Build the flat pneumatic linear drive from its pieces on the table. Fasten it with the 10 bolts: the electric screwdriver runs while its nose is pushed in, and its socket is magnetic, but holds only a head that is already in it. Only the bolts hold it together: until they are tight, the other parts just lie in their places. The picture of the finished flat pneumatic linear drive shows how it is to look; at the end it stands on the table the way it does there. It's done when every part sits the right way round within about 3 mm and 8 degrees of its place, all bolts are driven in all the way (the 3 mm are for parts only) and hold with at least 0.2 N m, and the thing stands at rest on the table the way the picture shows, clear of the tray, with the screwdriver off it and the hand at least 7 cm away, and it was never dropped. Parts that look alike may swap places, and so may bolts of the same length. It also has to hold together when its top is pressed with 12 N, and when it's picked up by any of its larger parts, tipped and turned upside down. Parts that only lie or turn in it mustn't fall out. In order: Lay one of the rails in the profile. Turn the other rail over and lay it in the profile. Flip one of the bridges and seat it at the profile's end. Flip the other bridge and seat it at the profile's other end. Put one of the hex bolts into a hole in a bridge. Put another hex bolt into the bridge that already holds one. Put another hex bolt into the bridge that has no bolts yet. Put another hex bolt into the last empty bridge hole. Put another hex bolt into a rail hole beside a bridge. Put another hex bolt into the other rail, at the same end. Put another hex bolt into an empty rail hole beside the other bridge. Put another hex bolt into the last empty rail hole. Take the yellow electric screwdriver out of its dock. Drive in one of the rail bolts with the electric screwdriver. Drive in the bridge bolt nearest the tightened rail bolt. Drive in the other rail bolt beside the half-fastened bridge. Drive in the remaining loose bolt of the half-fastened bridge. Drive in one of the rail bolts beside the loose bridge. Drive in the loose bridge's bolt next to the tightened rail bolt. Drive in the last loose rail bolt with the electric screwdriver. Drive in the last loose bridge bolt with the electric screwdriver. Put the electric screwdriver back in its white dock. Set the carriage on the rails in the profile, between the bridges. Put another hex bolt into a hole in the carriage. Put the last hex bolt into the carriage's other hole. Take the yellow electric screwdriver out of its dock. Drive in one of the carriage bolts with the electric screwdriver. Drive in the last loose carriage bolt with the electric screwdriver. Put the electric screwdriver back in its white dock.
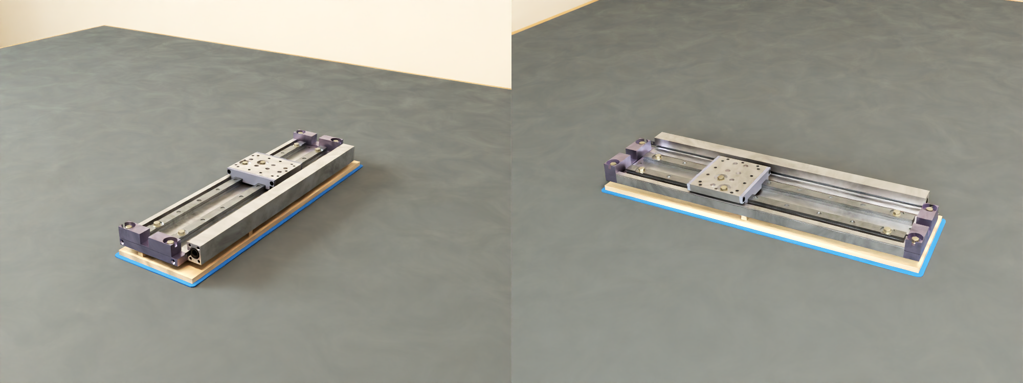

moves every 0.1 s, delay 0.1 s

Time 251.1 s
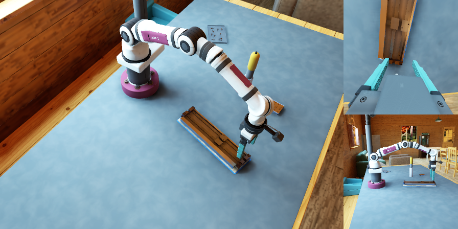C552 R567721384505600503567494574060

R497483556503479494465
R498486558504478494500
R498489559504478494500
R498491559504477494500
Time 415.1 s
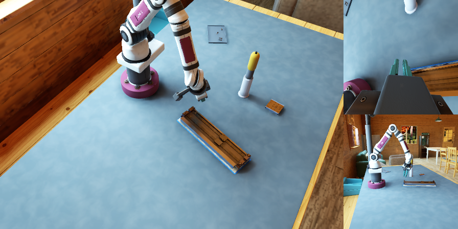C552 R534720447518590541525536410011

R525497542504520521500
R524498544502520521500
R524498547499521521500
R523499548497522520500
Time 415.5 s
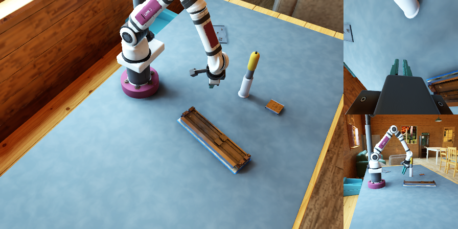C552 R543719462503591541491541409011

R521500549495522520500
R519502549493522518500
R518503550491522516500
R517503551489523514500
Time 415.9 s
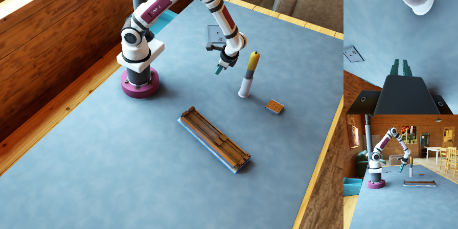C552 R552719483487593534454525415011

R515504551488524513500
R513504550487525511500
R513504550486525509500
R512504550486525507500
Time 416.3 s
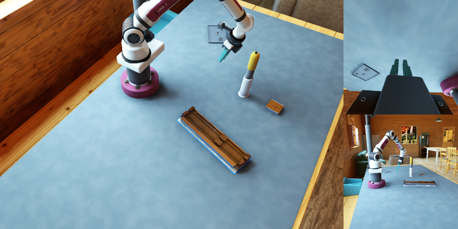C552 R558721504478595522425498434011

R511504551486525505500
R509504552486526502500
R506504552486527500500
R504505552487527499500
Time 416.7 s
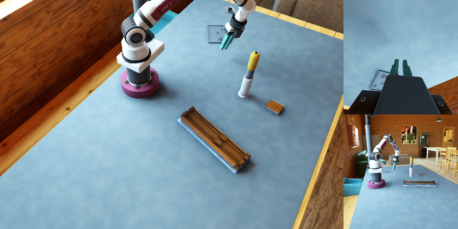C552 R562722525475597509408479467011

R504506552487527497500
R502508552488527495500
R500509551489527494500
R499510549491527493500
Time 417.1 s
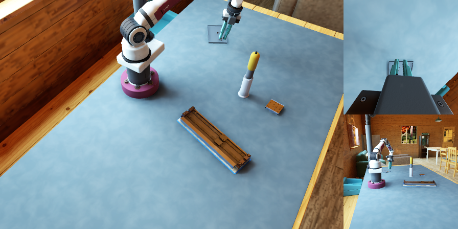C552 R563724546480598497402480509011

R499511547492526492500
R499511540494522492500
R499511531496517493500
R499509520498511496500
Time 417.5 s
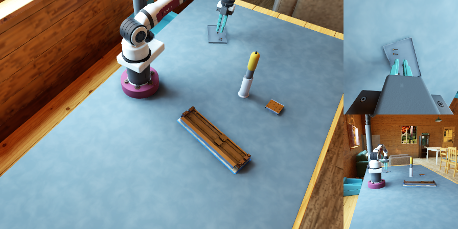C552 R562728565487599490411493545011

R500508511499506498500
hold
R501503501
hold
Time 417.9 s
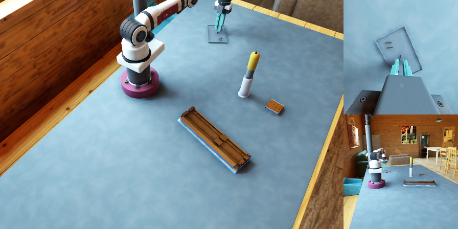C552 R562731570490599488416498555011

hold
hold
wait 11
R501502500500501499500
R502504500
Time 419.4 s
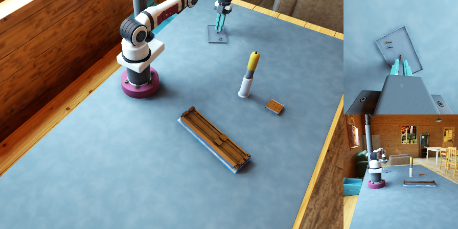C552 R562732570490599489416498555011

R502505500
R501505500
R500505500
R500504500
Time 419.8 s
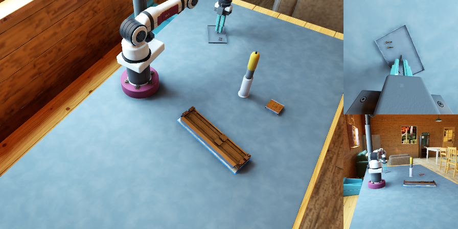C552 R563733570491599489417498555011

R500503500
R500502500500500500489
hold
R500501500
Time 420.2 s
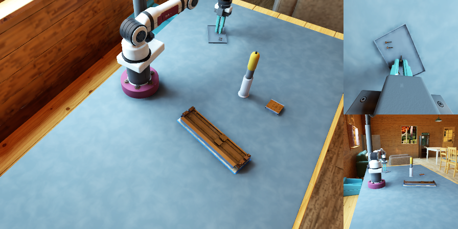C552 R563735570491599489417498555011

hold
hold
R500498500
R500496500
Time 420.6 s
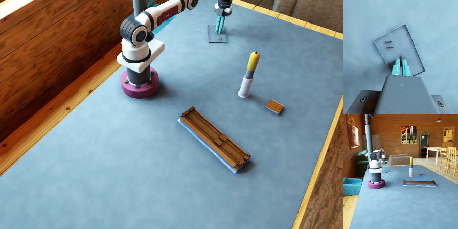C552 R563735570491599489417498555006

R500492497
R499490493
R497491487
R496492482
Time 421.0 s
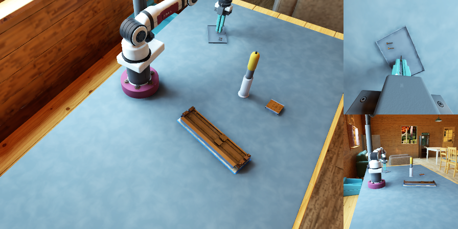C552 R563732569491599489417498555006

R496495485
R498498493
hold
hold
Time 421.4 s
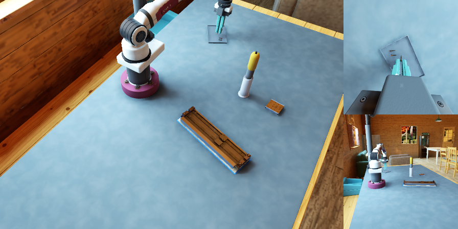C552 R561730564491599489417498555006

hold
hold
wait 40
R500498498
R500495494501501499500
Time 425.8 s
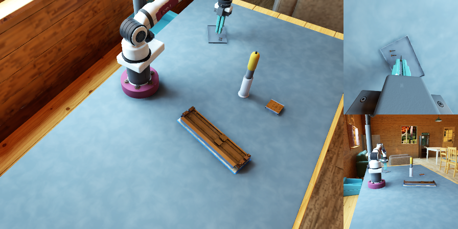C552 R561730563491599489417499555006

R500490487502501498500
R500482477503501496500
R499477468504502495500
R499474460505503494500
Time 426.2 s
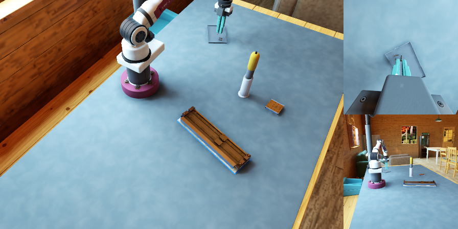C552 R561725556495600493418500557006

R499473456506503493500
R499474453506503493500
R500476452506503493500
R501478450506504493500
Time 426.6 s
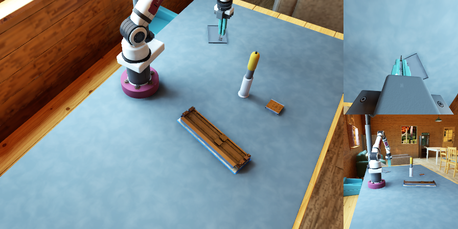C552 R561713535507600505421503561006

R502480448506504492500
R501483447506503492500
R500484446506503492500
R500486446506504492500
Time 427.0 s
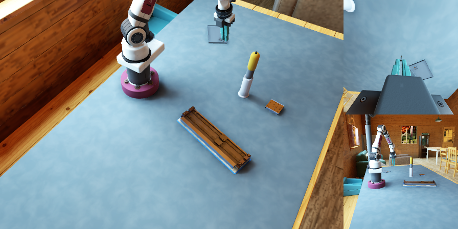C552 R562706516518597514424505565006

R500488446506504491500
R500489447506504491500
R500491448506504491500
R500493448506504492500
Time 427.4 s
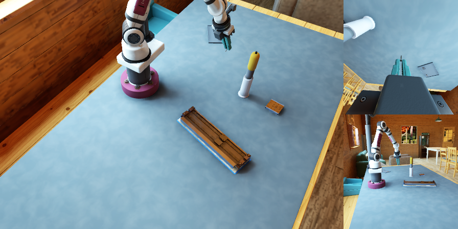C552 R562700494532592523428507569006

R500494447506504491500
R500495445507504491500
R500497443507504491500
R500498443507504491500
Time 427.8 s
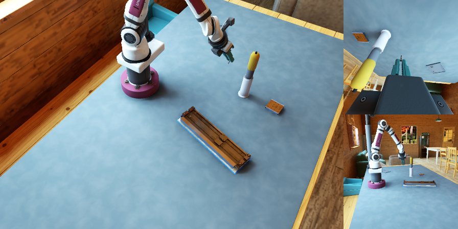C552 R561698472544584531433508574006

R500500444506504491500
R500501445506504491500
R501503445507504491500
R500505445507504491500
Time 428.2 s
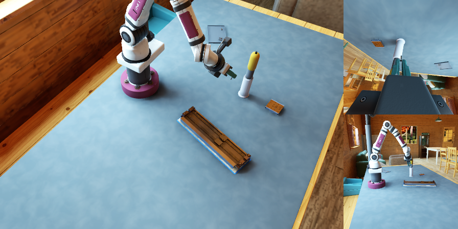C552 R561698446558572538439507579006

R500507445507504490500
R501508445507505490500
R501509446507505491500
R500511446507504491500
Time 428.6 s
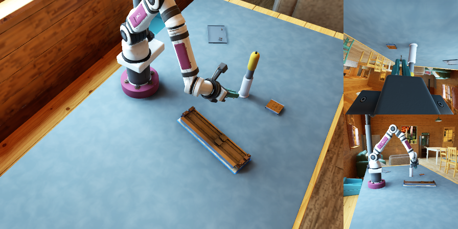C552 R561701424568559542444506583006

R499513446507504491500
R499514448507505491500
R499517448506505491500
R499520448506505491500
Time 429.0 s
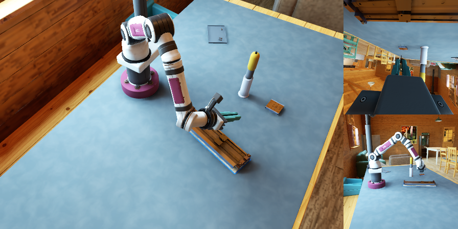C552 R561706404576547544448503585006

R499523450506504491500
R498525455505504492500
R498525462504504493500
R500523471503504495500
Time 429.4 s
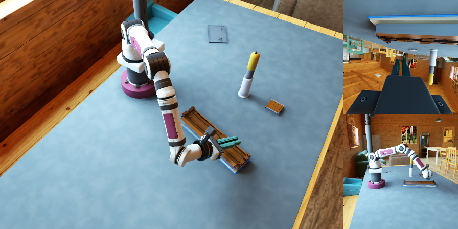C552 R560716385582534545451501587006

R501519481502503497500
R501514490
R500509496
R500505498
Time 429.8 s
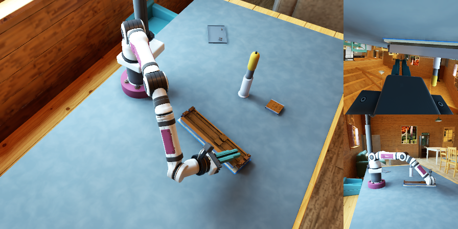C552 R560723378585530544454500589006

hold
hold
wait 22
R500500501501500500500
R501503501
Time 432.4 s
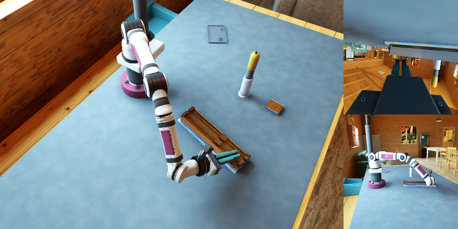C552 R560723378585530544454500589006

R501505501
R501505500500501499500
R500504500
R499504500500500500500
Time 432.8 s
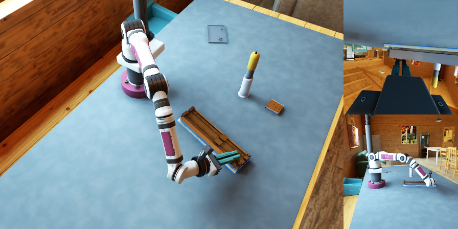C552 R560725378585529543455500589006

R500504500
hold
hold
hold
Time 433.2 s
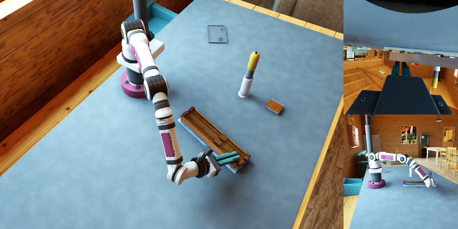C552 R560726378585529543455500589006

hold
hold
hold
hold
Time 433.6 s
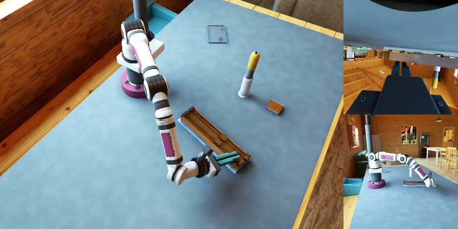C552 R560726378585529543455500589006

hold
hold
hold
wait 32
R500500500500500500515
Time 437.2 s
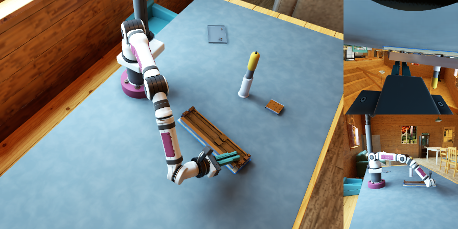C552 R560726378585529543455500589006

R500500500500500500504
hold
hold
hold
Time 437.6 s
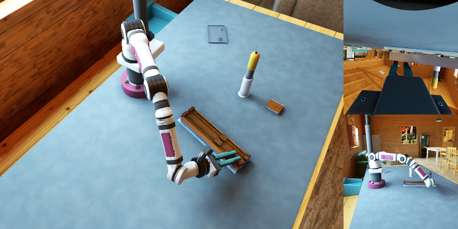C552 R560726378585529543455500589010

hold
hold
R500497501
R500493501
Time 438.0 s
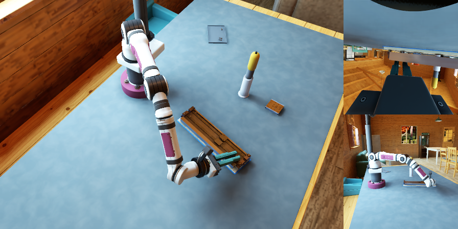C552 R560726378585529543455500589010

R501488506499499501500
R501484514498498502512
R502482527496497504500
R502480538494496506500
